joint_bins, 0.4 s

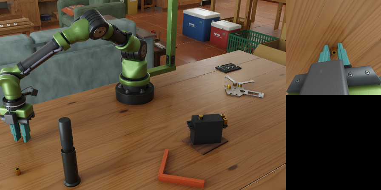R joints 57 54 -39 79 16 70 -76, 87 -505 26, 0 0 -100, -71 -71 0, 24. Camera 1062 -653 647, -74 49 -46, 55 84 0

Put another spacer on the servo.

128 130 129 128 130 126 128 65
